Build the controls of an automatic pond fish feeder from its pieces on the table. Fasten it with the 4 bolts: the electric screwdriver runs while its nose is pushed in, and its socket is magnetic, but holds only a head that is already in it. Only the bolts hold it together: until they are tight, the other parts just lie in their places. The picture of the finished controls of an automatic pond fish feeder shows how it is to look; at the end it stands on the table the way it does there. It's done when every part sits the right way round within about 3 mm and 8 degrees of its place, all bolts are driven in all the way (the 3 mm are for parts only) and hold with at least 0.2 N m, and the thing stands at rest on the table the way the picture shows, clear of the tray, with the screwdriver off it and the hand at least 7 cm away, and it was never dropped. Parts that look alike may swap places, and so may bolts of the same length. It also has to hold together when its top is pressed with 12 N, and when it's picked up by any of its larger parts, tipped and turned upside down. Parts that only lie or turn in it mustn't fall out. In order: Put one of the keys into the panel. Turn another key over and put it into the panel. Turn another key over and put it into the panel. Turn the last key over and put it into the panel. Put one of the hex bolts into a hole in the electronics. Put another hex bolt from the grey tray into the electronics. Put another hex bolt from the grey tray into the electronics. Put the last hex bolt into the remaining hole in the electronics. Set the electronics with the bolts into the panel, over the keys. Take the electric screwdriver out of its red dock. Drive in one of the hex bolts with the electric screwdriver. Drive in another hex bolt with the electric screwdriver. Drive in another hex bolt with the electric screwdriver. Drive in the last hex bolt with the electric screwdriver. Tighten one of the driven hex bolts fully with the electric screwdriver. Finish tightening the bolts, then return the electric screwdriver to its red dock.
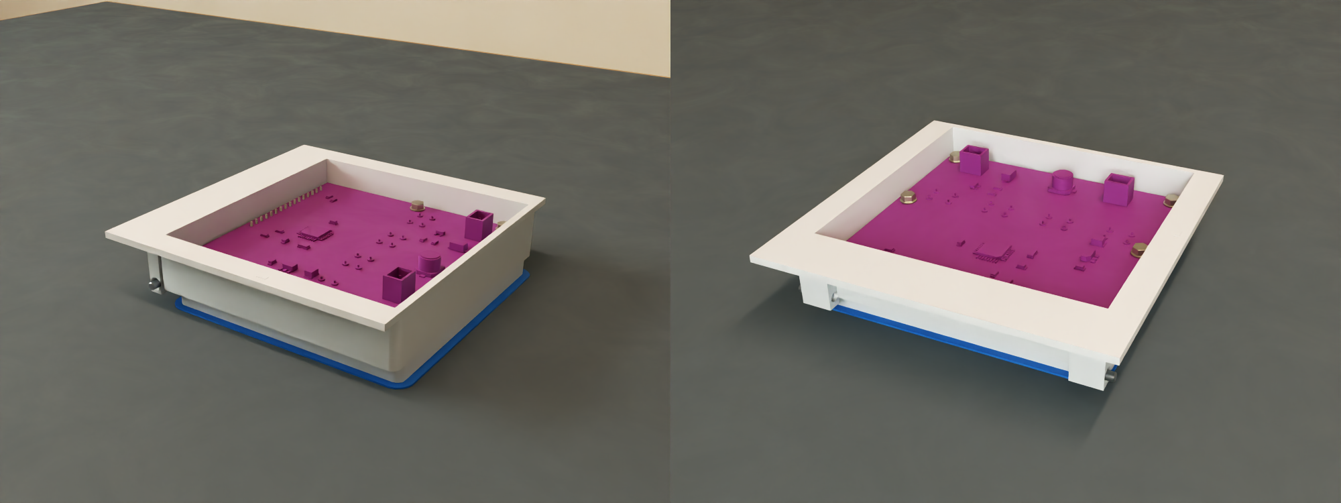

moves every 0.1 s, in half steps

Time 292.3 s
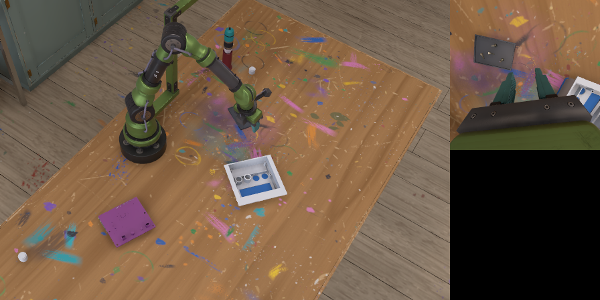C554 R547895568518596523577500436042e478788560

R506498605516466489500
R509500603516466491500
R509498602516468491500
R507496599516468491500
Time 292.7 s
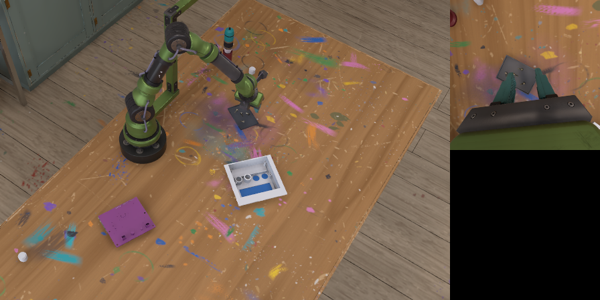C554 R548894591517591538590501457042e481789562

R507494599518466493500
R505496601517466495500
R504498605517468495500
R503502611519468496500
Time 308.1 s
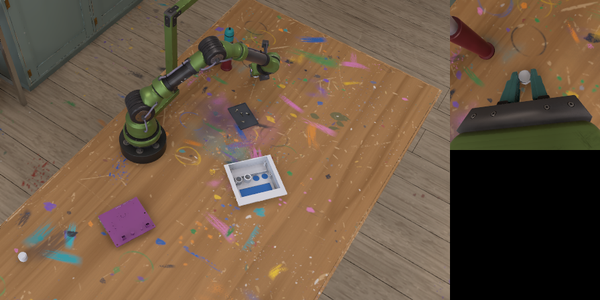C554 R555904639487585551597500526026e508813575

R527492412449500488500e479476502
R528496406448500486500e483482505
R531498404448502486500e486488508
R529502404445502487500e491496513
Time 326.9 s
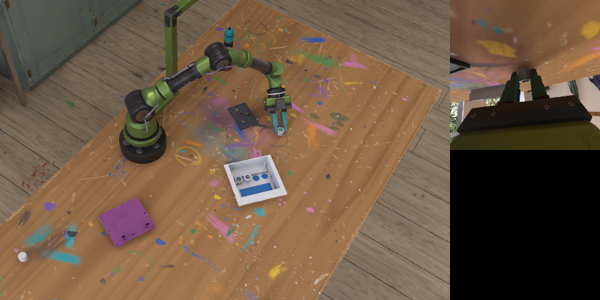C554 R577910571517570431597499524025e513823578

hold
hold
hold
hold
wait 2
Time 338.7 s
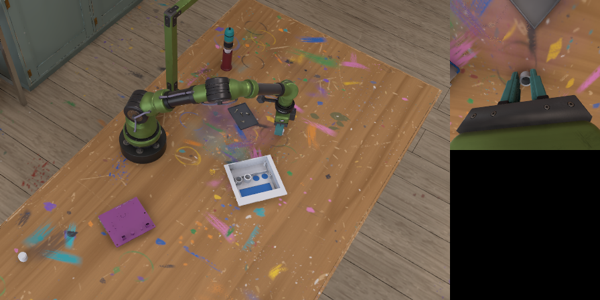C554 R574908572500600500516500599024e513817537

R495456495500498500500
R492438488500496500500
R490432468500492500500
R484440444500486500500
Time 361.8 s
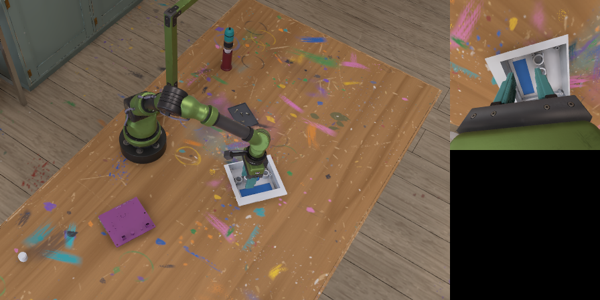C554 R543898507492600498478500598041e479801510

R426502431498512512500e464494487
R422502430498512512500
R419500434498512512500
R419500436498512512500
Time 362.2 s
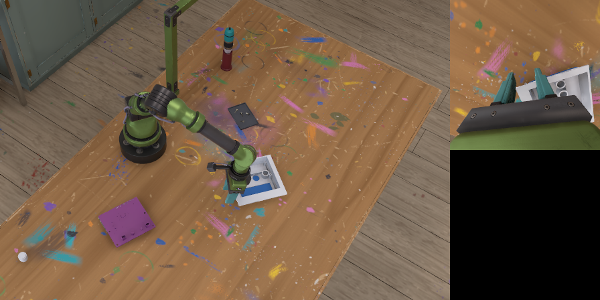C554 R524898490482598498488500599041e471799508

R420504438499512514500
R418506439499514514500
R414506441500514512500
R409502446500512512500e467500490
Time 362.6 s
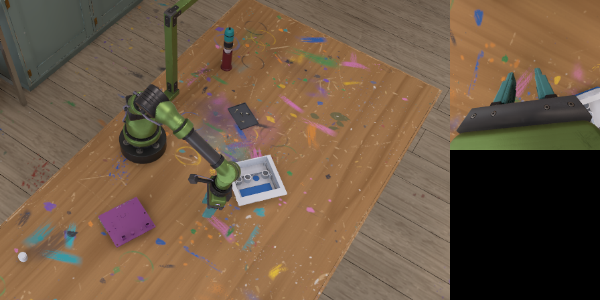C554 R506899477473596500498500600041e465798507

R408498450499512514500
R405500453499512514500
R404500457500512512500
R404502461500512512500
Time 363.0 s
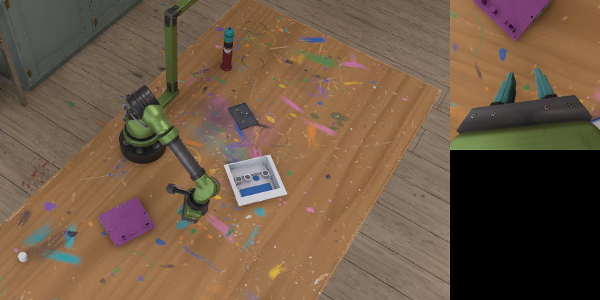C554 R487899468465594502506500600041e459798505

R401502463502514513500
R399502466502514513500
R398500468502512513500e490500498
R400498471502510513500e500500500
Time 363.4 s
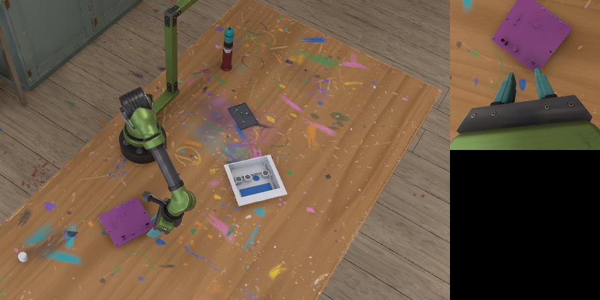C554 R463899459456590508517500599041e455798504

R400498471502510511500
R399498473502510511500e495506493
R399498476502512511500
R401496475502510511500e496510487
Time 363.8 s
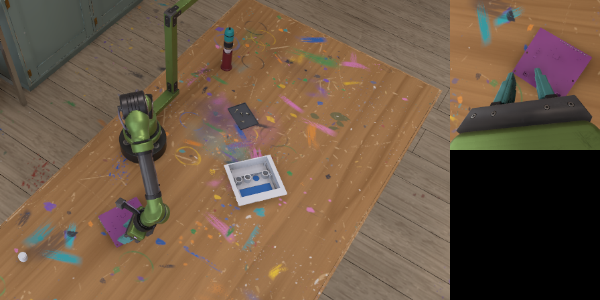C554 R441899453450586513525500597041e453799503

R395496474502510511500
R399500476502510511500e496520479
R400504479502510511500e497524475
R404504480502508509500e497526473
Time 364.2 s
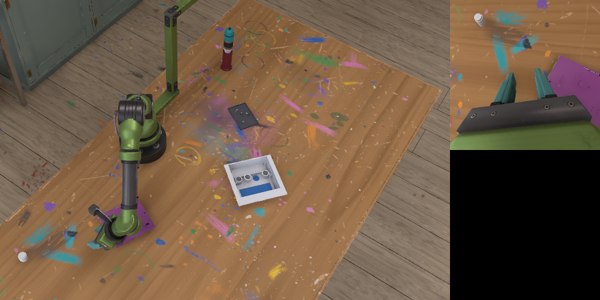C554 R419899448445581519533500595041e452804498

R402502479502510509500
R400500481502510509500e494536468
R397500484502508509500e496540467
R399500483502508509500e492546466
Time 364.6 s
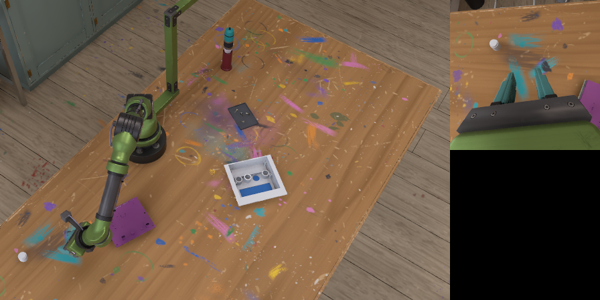C554 R397899444442577525539500592041e450811491

R401502483502510509500e489554463
R404506482502508509500e481560462
R406508482502506509500e477568463
R414516483503506507500e474574466
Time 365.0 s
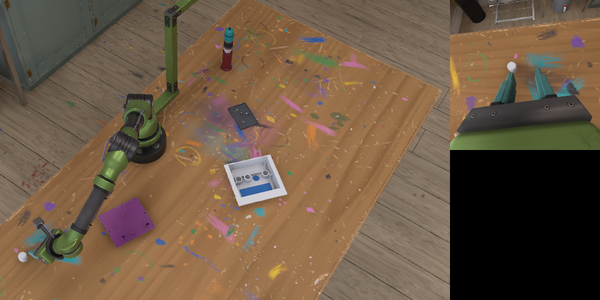C554 R376900440439573531546500589041e446825483

R428524484503506507500e471576470
R454528487e479564480
R481528492500502502500
R494518497e503522493
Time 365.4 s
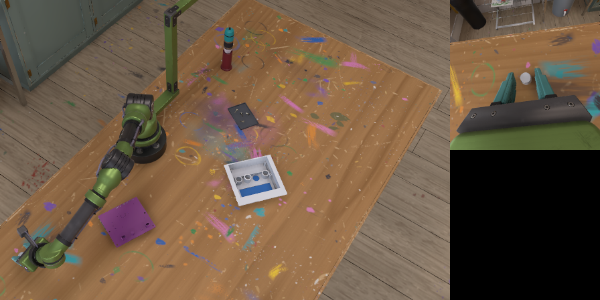C554 R365905437438571534549500587041e441838478

hold
hold
hold
hold
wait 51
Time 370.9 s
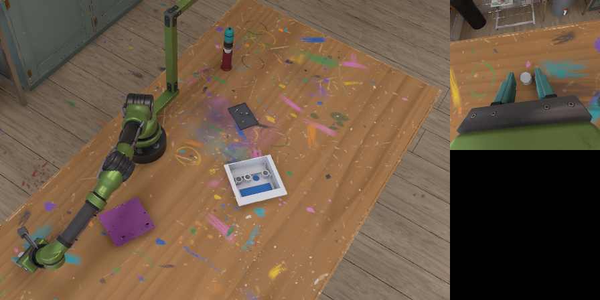C554 R365906437438571534549500587041e442839477

R500500500500498500500
R498504500500492500500
R500508498500486500500
R500514500500478500500
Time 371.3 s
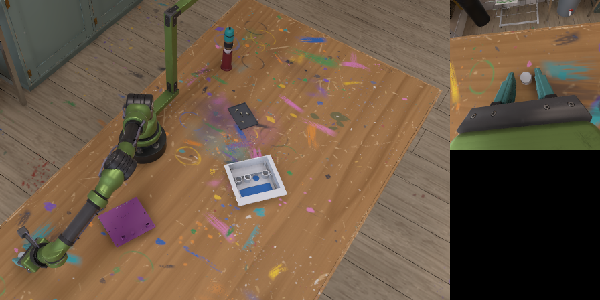C554 R365907437436571529542500591041e443838478

R500520502500470500500
R500518502500474500500
R502512500500482500500
R502506500500490500500
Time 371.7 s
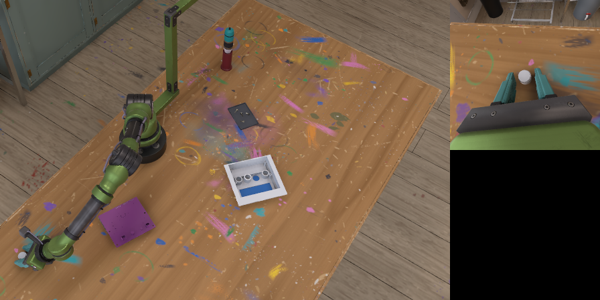C554 R365911437432571518526500597041e447833479

hold
hold
R500500500500500500478
hold
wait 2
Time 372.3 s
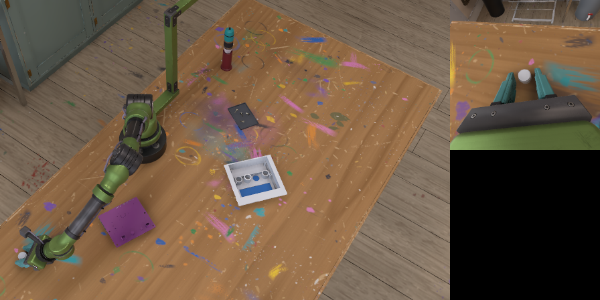C554 R365911437431571518525500597038e448832479

hold
hold
hold
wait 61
R500496500
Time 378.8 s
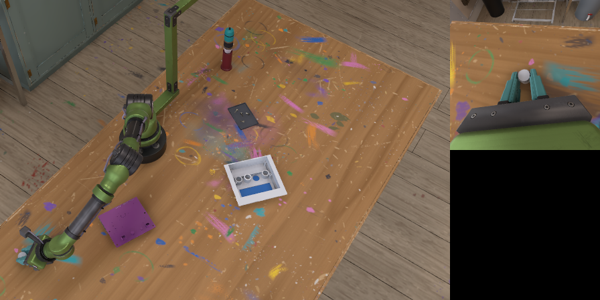C554 R365911437431571518525500597024e448832479

R500484500
R504470501498504498500
R522458504497512493500
R544454506496522487500
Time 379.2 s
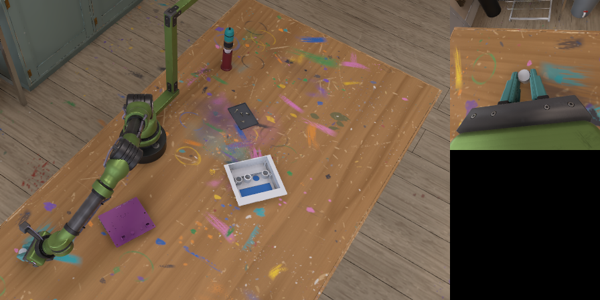C554 R368904438435573521531501595024e448828481

R569462511494534480500
R587476515488544475500
R594488518485550473500
R598494521483552472500
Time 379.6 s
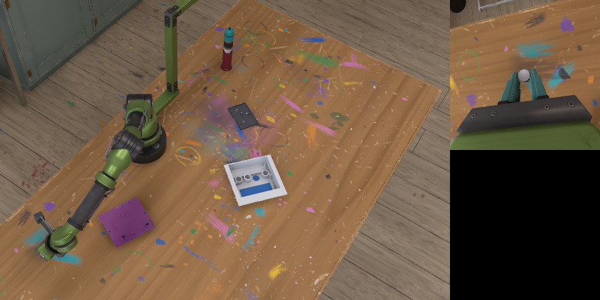C554 R386899442458586530560501580024e449822484

R600496521481554474500
R602498520478554475500
R604502520476552479500
R606502520473552483500
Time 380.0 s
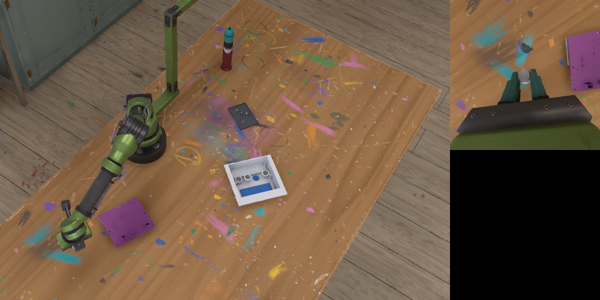C554 R409899446484596525586501551024e453812490

R602502520470554484500
R600502519470554488500e543450553
R604500520471552490500
R604496522471550494500
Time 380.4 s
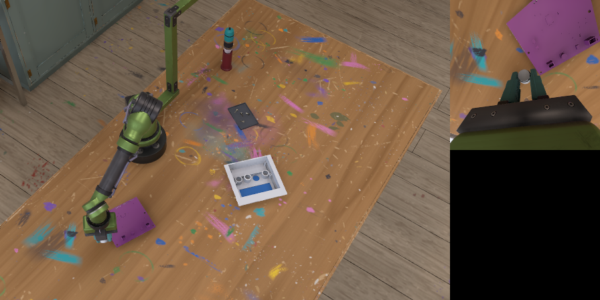C554 R431899450499600505599500513024e462801502

R601496524468552498500
R599498523467552500500
R598496519469552504500
R597496517470552507500
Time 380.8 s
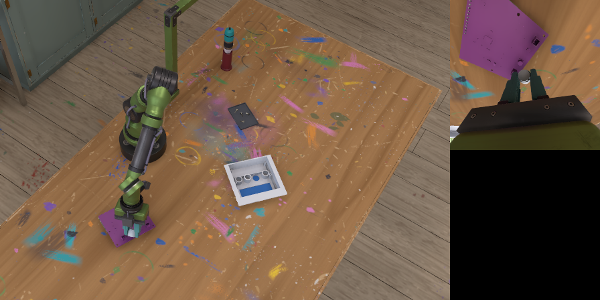C554 R453898455495598482597501475024e473792520

R596500518472552509500e576502572
R596504520473550511500e588518570
R599504517475550515500e612544574
R601502515474552517500
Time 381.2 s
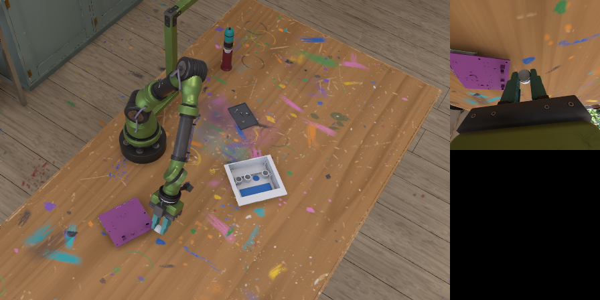C554 R474899459475591468580501440024e492796536

R603500518476552520500e636606589
R600502519477548522500
R592510518481546523500
R582516516486542522500
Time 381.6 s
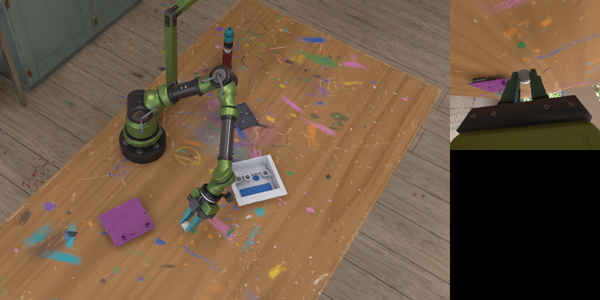C554 R494899463449579467554500416024e517822553

R568524515490536519500
R553530512493530515500
R533534508496520509500
R517536505497510506500
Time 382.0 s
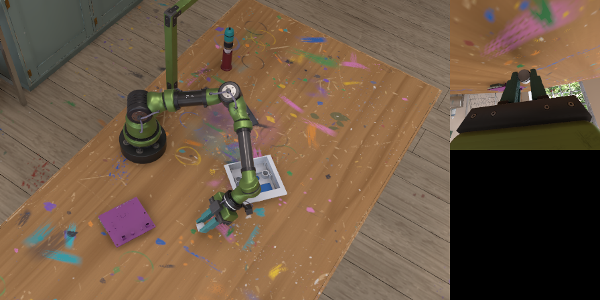C554 R504906465435572474537500407024e524839552

R506532503500504502500
R500524502500502500514
R500512500500500500511
hold
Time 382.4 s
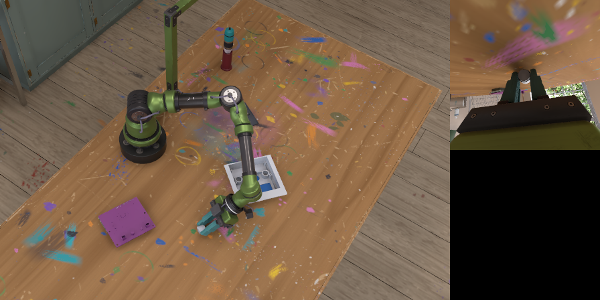C554 R505910466434571475536500407024e525843551

hold
hold
hold
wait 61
R500500500500500498500
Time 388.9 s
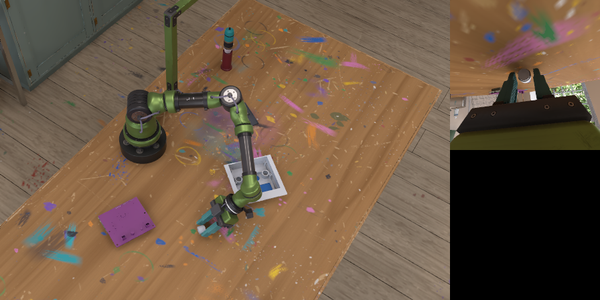C554 R505910465434571475536500407035e525843551

R500500500504500491500
R500502500508500479500
R500500498513500464500
R502500498517500452500
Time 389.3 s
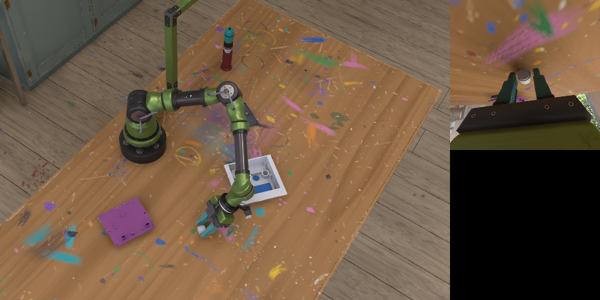C554 R505910465446582479536500407035e523835548

R502500500521500445500
R500500500522500441500
R500500502524502439500
R500500502524500439500
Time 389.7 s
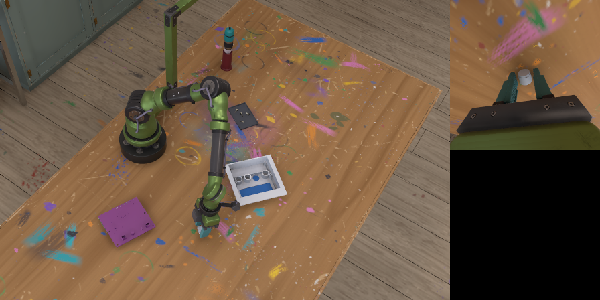C554 R505911466492600498536501407035e511815535

R500500500522500439500
R500500500522500439500
R502500500522500439500e428484417
R502498500522500441500
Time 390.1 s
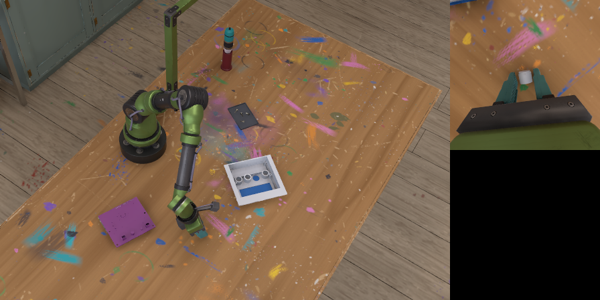C554 R505911466536592514536500407035e494806517

R502498498521500443500
R501500496518500448500
R498500498513500462500
R498500500508500477484
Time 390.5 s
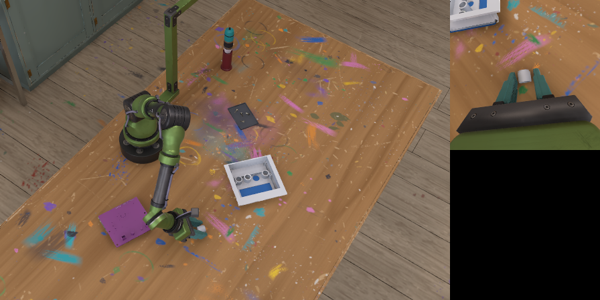C554 R505911466564573524535500407035e482810502

R500500500504500489500
hold
hold
hold
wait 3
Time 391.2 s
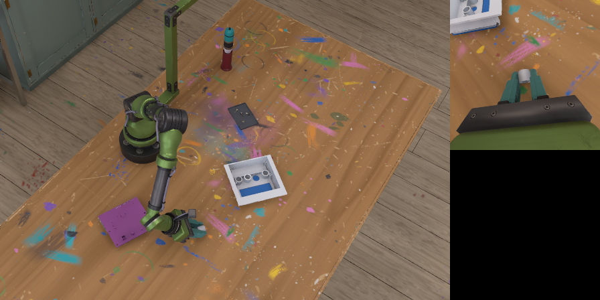C554 R505911466566570525535500406024e480811500

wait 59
R498496500500500502500
R498488502499500506500
R500486502495500517500
R500490500487500534500
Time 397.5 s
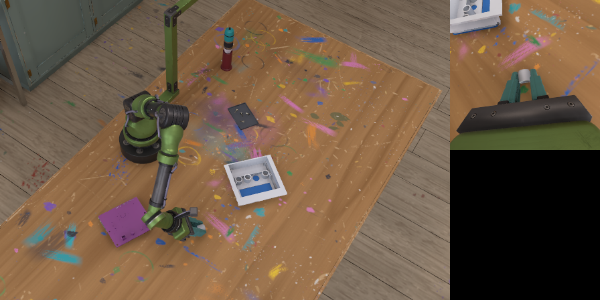C554 R505909466562575524535500406024e482808503

R500494500483500546500
R502498500480500553500
R502500500479500555500
R500502500479500557500
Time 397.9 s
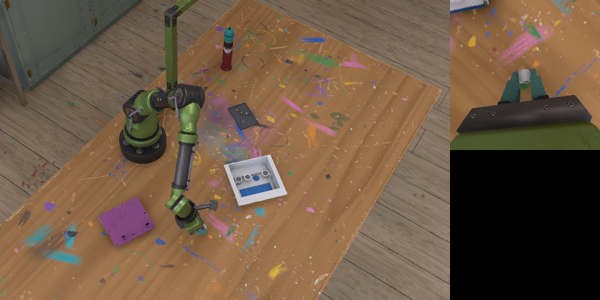C554 R505908466529595511535500406024e493804519

R498502500479500557500e575526577
R498500500479500557500
R500500500479500557500
R500500500477500555500
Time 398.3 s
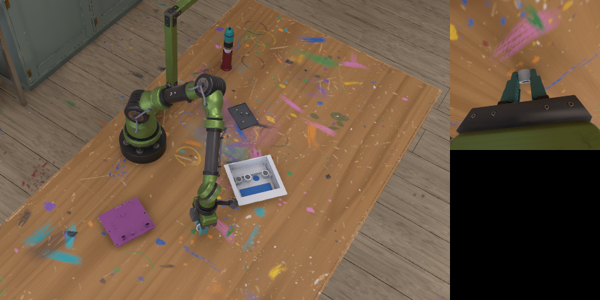C554 R505908466492600497536500407024e509812535

R500500500477500555500
R500500500479500557500
R498502502479502555500
R498506502483502548500
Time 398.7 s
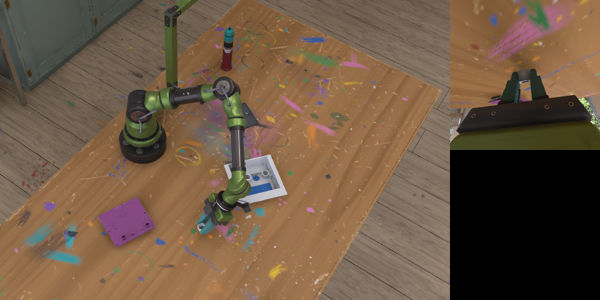C554 R505908466453586481536499407024e521831548

R498512500487500536500
R498516500492500521500
R498516500497500507515
R500508500500500502511
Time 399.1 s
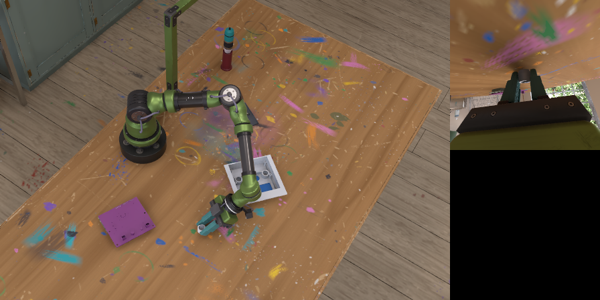C554 R504910466434571474535499406024e525842551

R500502500
hold
hold
hold
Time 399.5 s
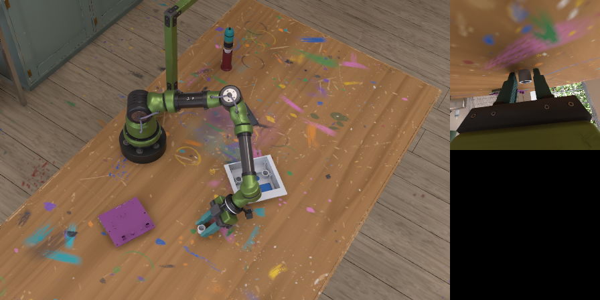C554 R504911466434571474535499407035e525842551

hold
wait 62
R500500500503500494500
R502498500507500485500
R502498500510500471500
